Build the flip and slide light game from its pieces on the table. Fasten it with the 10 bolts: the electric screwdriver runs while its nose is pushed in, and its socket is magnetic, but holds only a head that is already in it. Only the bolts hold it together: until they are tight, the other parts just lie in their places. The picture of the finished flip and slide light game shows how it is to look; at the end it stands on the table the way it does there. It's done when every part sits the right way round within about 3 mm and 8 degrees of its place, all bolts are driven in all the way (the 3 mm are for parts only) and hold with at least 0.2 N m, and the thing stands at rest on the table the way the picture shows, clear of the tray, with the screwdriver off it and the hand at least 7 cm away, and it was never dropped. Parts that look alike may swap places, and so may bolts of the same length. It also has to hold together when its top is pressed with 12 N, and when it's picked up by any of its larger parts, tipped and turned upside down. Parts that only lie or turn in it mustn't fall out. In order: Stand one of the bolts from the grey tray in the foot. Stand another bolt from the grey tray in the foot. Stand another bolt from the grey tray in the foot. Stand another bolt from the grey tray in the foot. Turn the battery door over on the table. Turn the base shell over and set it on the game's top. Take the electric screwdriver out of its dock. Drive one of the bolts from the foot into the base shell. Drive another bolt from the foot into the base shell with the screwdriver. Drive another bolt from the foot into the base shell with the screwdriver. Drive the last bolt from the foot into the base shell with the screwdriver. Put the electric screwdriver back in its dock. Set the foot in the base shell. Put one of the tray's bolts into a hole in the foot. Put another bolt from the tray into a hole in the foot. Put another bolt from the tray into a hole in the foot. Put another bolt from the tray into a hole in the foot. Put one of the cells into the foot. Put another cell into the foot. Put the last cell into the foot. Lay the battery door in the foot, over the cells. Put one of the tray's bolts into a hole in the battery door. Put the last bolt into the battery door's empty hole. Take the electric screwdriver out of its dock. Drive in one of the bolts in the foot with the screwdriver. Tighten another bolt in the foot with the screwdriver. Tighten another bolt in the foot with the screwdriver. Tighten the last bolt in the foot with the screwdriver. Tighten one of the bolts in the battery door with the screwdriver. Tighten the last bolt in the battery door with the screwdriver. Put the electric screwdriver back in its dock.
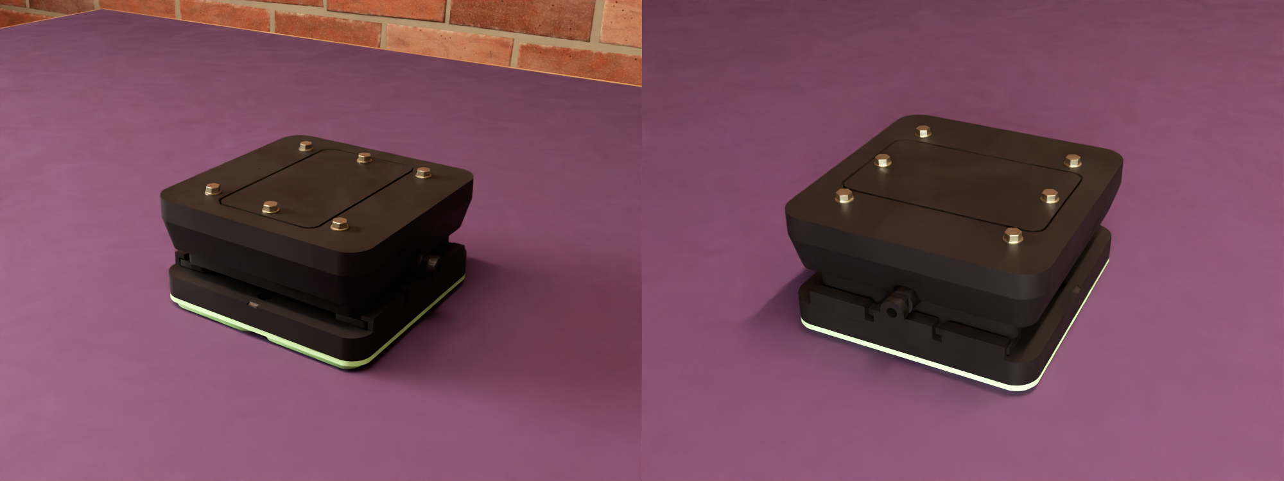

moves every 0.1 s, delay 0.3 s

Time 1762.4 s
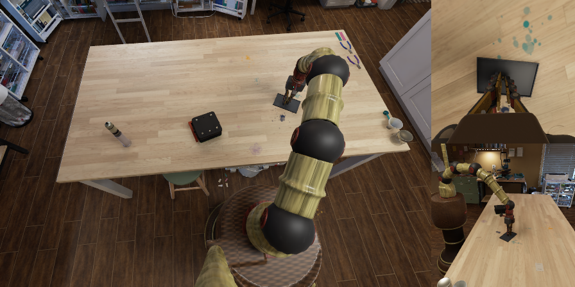C565 R604736429501600499595499470008e577602350

hold
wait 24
R499494499
R499489498
R497477498
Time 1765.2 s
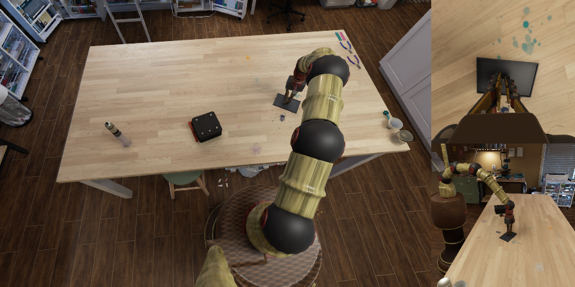C565 R604736429501600499595499470008e577602350

R493467498500501500500
R483460495500503500500
R470461491500506500500
R459467488499508500500
